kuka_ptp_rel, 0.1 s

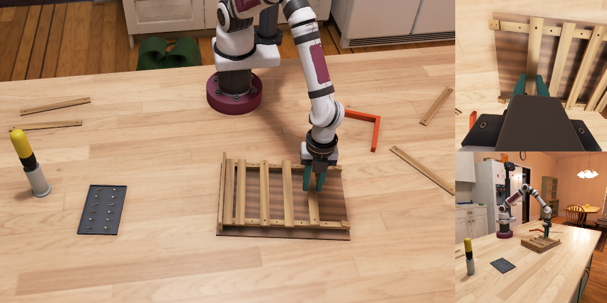R joints -18 44 95 -12 48 15, 415 134 54, 0 0 -100, -18 -98 0, 22. Camera 1131 -171 995, -67 9 -74, 13 99 0

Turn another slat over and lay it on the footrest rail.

PTP_REL {A1 0.01, A2 0.31, A3 -0.05, A4 0.09, A5 -0.31, A6 0.08}
GRIP(19.0)
